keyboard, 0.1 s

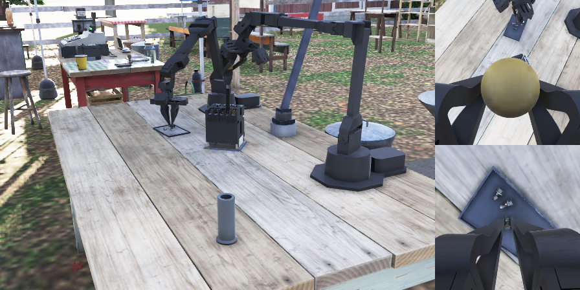R -202 490 1790, 0 100 3, 97 1 -22, 10. L 26 246 1544, -41 85 33, 63 0 78, 35. Camera 525, -1 31 95, 100 2 0

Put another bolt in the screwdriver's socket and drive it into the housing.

L> f1 x10
